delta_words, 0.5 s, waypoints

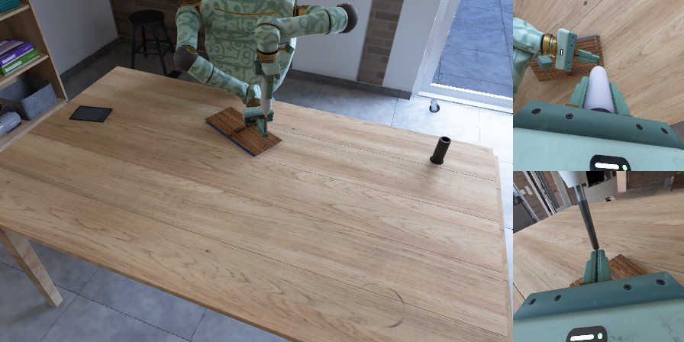R 35 886 1158, 24 21 -95, -97 0 -25, 1. L 38 703 1147, 0 100 0, 33 0 -94, 36. Base. Camera 948, 0 68 73, 100 -1 0

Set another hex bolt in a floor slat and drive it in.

R right 0 tipaway 0 close 1 L near 2 cw 22 close 10 B500499500
